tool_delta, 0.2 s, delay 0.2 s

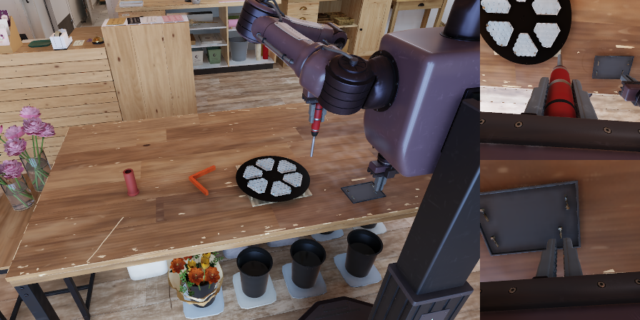R 539 842 1005, 0 100 0, 97 0 24, 8. L 267 558 1046, 0 100 0, 98 0 20, 29. Base. Camera 1644, -1 58 82, 100 1 0

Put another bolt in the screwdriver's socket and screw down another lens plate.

R500501521500501501501 L500500499500500500471
